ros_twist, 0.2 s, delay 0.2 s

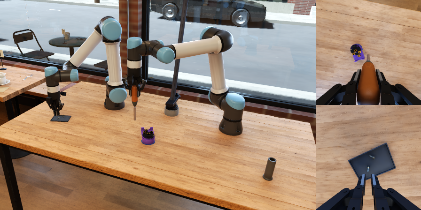R 403 -657 820, 0 0 -100, 9 100 0, 13. L 408 -101 1061, -1 0 -100, 17 -99 -1, 35. Camera 1699 484 1664, -85 -30 -43, -35 94 4

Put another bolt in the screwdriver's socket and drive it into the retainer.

right_twist: {linear: {x: 0.000, y: -0.001, z: -0.045}, angular: {x: 0.01, y: 0.00, z: -0.09}}
right_gripper: {position: 0.013}
left_twist: {linear: {x: 0.000, y: -0.001, z: 0.000}, angular: {x: 0.00, y: 0.00, z: 0.00}}
left_gripper: {position: 0.025}
